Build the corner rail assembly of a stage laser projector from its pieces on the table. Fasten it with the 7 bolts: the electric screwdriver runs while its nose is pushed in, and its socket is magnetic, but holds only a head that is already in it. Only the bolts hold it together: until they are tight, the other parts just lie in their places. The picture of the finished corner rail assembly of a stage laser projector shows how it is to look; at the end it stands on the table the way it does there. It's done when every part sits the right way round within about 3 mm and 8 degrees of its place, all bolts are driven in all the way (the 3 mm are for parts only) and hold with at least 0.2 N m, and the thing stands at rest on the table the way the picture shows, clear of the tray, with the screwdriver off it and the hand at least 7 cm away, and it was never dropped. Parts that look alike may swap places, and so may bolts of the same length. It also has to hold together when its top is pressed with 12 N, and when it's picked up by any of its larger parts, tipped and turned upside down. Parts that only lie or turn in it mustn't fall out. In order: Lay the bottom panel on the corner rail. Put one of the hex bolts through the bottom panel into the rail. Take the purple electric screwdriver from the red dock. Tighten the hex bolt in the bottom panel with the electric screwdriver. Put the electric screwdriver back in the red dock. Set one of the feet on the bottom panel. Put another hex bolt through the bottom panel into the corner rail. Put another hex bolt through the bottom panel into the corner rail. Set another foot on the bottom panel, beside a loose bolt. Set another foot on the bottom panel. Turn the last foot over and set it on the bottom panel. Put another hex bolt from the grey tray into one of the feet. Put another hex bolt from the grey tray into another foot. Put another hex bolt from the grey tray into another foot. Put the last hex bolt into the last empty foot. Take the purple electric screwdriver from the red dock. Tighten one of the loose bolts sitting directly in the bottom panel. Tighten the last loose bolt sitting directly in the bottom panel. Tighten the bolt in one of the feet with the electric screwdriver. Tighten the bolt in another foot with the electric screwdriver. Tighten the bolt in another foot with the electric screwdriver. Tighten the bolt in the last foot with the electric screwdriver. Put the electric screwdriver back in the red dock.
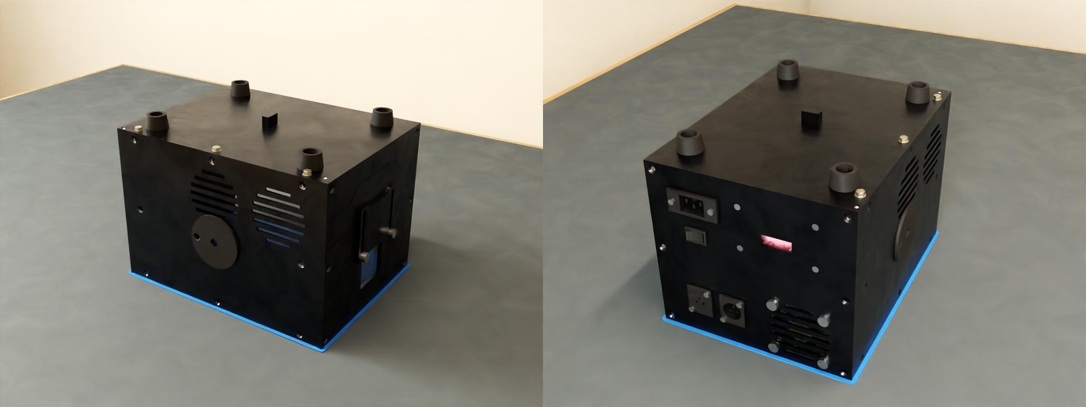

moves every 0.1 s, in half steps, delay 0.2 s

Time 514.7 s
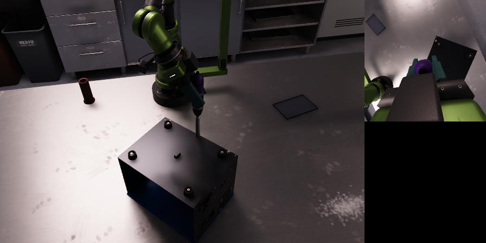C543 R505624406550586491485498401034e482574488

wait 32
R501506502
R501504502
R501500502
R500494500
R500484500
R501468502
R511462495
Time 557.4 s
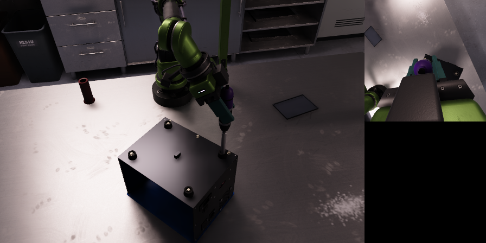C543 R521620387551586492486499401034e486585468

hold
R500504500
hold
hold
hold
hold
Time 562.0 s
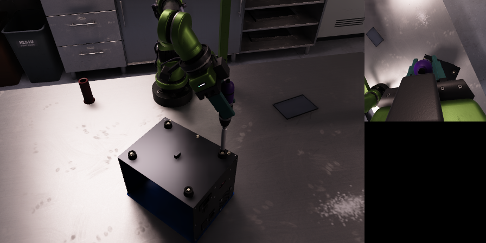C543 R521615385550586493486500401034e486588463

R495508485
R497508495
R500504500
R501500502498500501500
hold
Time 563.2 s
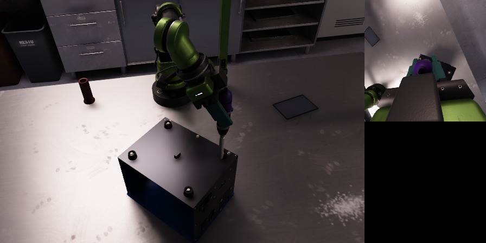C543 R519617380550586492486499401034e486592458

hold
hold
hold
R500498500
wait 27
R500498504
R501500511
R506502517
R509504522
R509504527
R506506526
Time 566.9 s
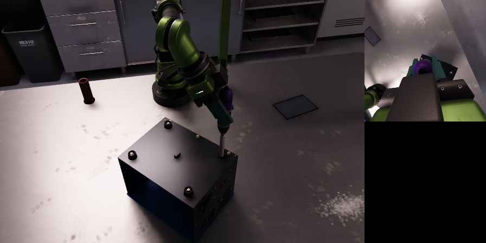C543 R520617383550586492486499401034e486590461

R505508515
R503508505
R500506500
R500506500
hold
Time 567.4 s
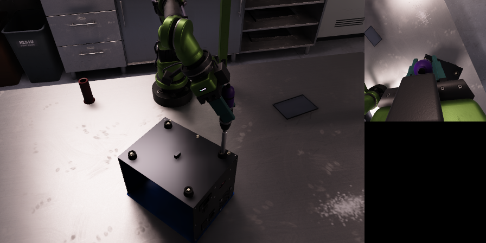C543 R521619387550586492486499401034e486585467

R500506500
hold
R500506500
R500508500
R500510500
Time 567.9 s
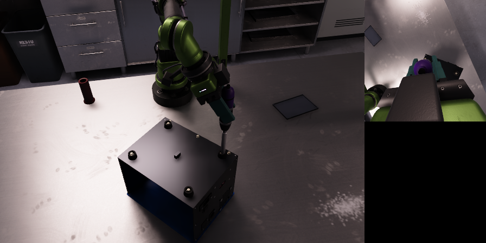C543 R521620387550586492486499401034e486585468

hold
hold
R498506501
R498504501
R500504500
R501504502
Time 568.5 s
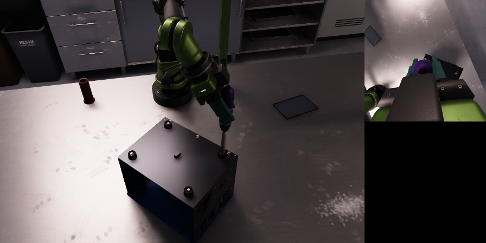C543 R521620387550586492486499401034e486584468

hold
hold
hold
hold
hold
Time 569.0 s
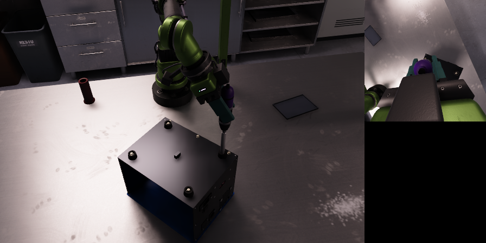C543 R521620387549587492486499401034e486584468

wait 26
R500504500
R501502497
R500500496502502499500
R504502494500508500500
R506502495500516500500
R507500501499518498500
R504500507501518497500
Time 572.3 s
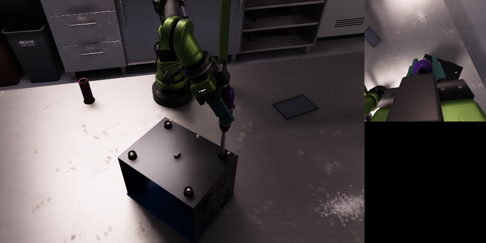C543 R522620386549587490482499402034e486585468

R499498507502518499500
R494496505500518500500
R493498504501518502500
R491500500503520501500
R491500496503520501500
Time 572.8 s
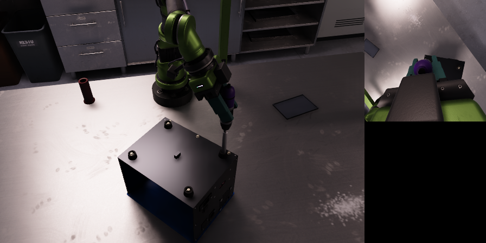C543 R522620387547586481465499406034e487581474

R494500492501518502500
R500502491500518500500
R502502495500518500500
R504500496500518500500
R505500497498518501500
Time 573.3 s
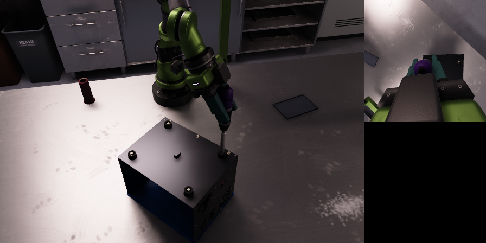C543 R521620386543586474448500414034e488579477

R505500502498518501500
R504500503500518500500
R499500503499518498500
R496500502499518498500
R496500500500520500500
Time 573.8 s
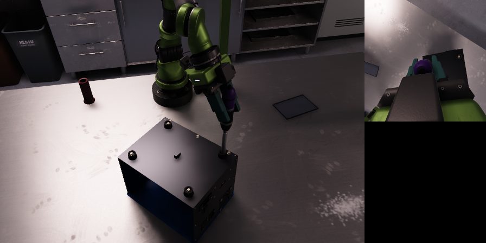C543 R521620386537587467434499425034e489578481

R496500497503520501500
R496500497502518499500
R496500497500516500500
R499502498
hold
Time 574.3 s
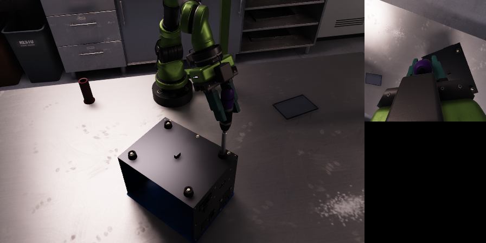C543 R521620385532586461422500438034e490576484

R500504500
hold
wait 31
R502504499501496502500
R504502503501480502500
R504502504500468500500
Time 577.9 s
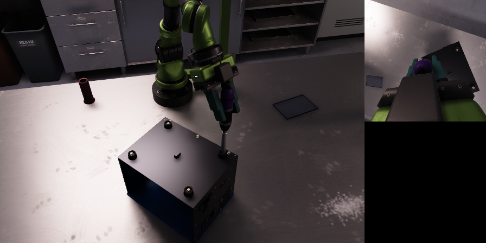C543 R520620385531586460420500440034e490576485

R504502503500464500500
R504502503500462500500e502510477
R501502502500462500500
R501502502500464500500
R499502503500464500500
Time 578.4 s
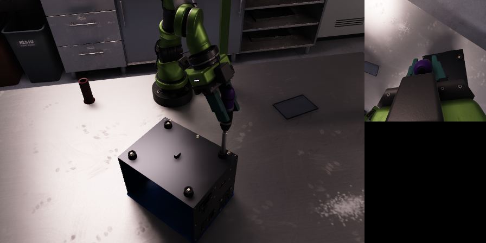C543 R521620386540586469439499420034e489578481

R499502503500464500500
R498502501501464502500
R496500502501462502500
R496500502501464502500
R497500504499464503500
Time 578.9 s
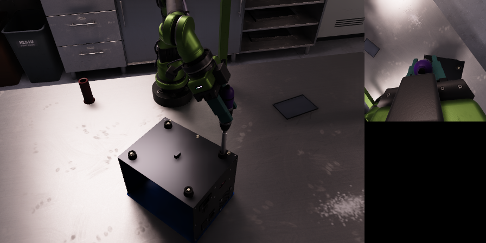C543 R521620387548586485470500405034e488582472

R497502504499464503500
R496502502500464500500
R496502502501464502500
R498502501501470502500
R501504502501484502500
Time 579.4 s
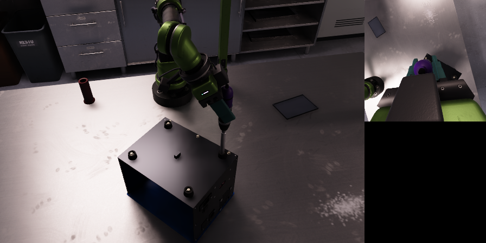C543 R521620387551586502505499400034e486589462

R503504501
R504502503
R505504502500500500500
R503504501
R500504500
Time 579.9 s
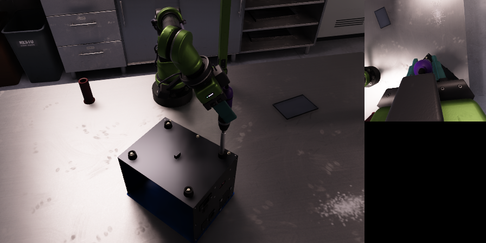C543 R521620388550586509519499402034e486594456

hold
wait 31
R501502502
R502500504
R500500504501508502500
R495500503501514502500
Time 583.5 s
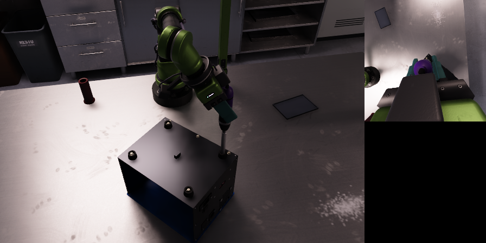C543 R521620388550586509519499402034e486593457

R493502499501518502500
R495502494501520502500
R498502492501520502500
R502502490501518502500
R505502493499518503500
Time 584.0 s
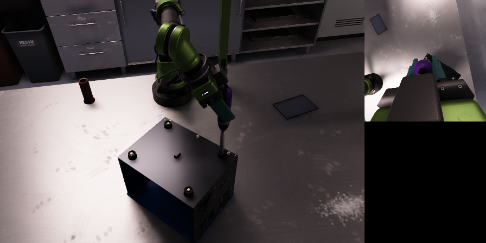C543 R520620388551586502505499400034e485589462

R507502496499518503500
R506502499498518501500
R506502504498520501500
R503502505498520501500
R498500505500518500500
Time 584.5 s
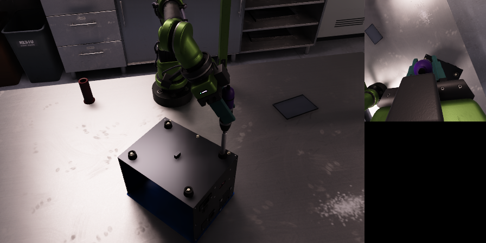C543 R522620387550587493487500401034e486586466

R493498504502518499500
R496496502502518499500
R495498498500518500500
R497498495500518500500
R499496494500518500500
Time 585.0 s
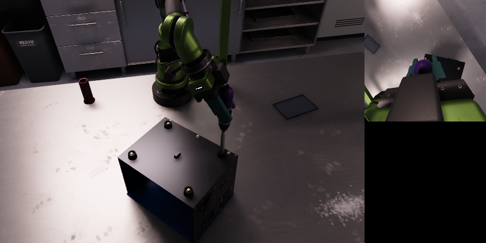C543 R521620387548587485470500405034e487582472

R502498495500518500500
R501498497498518501500
R502498499498518501500
R503498501499520498500
R500498500499518498500
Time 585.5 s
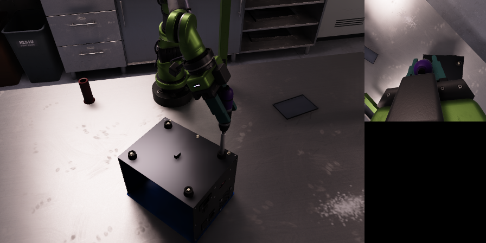C543 R521620386544587476454499411034e488580476

R500500500500512500500
hold
R498500501
hold
hold
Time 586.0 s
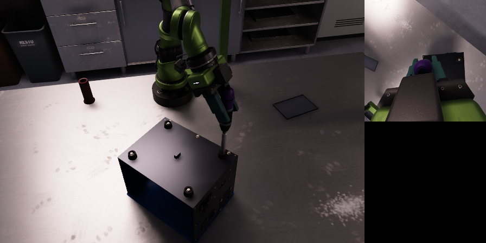C543 R521620386541586471444499417034e489578480

hold
R501500502
hold
hold
R500500500
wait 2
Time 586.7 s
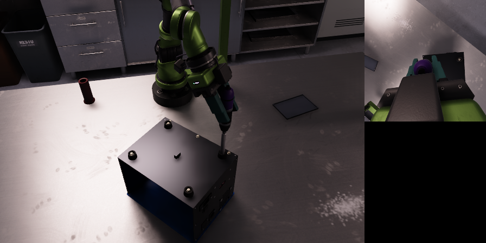C543 R521621386541586471444499417034e488578480

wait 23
R500502500
R500504500
R502508499
hold
hold
R500506500
R500508500
hold
R502508499
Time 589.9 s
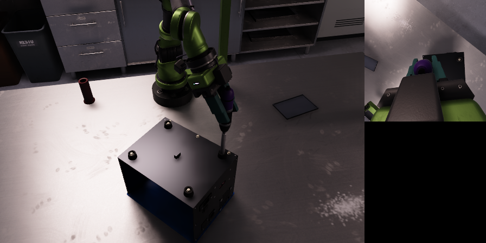C543 R521621386541586471444499417034e488578480

hold
R502508499
hold
R500508500
hold
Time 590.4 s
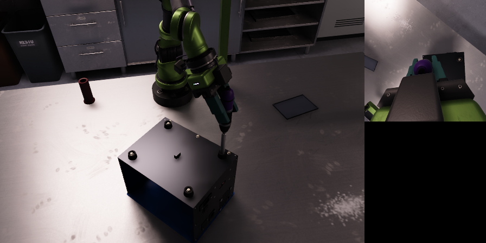C543 R521621386541586471444499417034e488578480

R500508500
hold
hold
hold
R500510500
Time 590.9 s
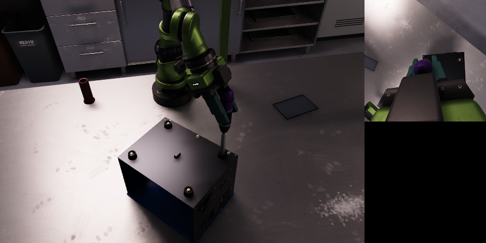C543 R521621386542586471444499417034e488578480

hold
hold
R502510499
hold
R502510499
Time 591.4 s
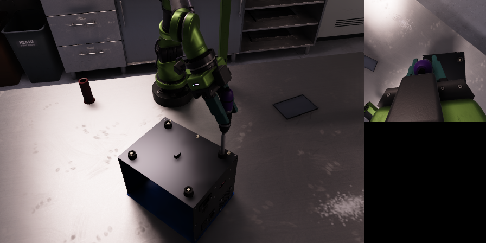C543 R521622386542586471444499417034e488578480

R502510499
hold
hold
hold
hold
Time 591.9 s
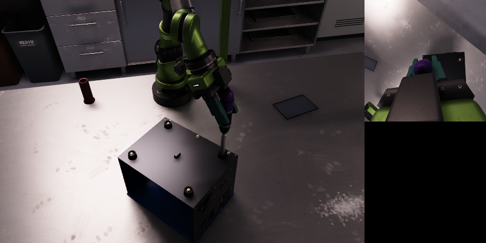C543 R521622386541586471444499417034e488578480

hold
R502508499
hold
hold
hold
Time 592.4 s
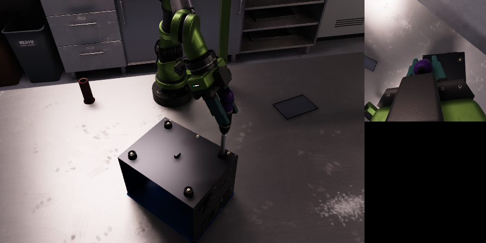C543 R521622386541586471444499417034e488578480

hold
hold
hold
hold
hold
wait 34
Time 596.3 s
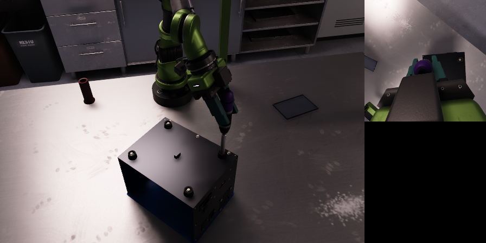C543 R521622386541586471444499417034e488578480

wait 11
R502506499
R502502499
R500498500
R500492500
R500480500
R499464498
R488458490500510500500
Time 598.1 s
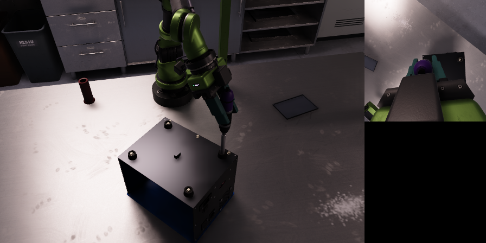C543 R521622386541586471444499417034e488578480

R473460478500524500500
R458468461500536500500
R447480444499544498500
R446492428499546498500
R450502418500544500500
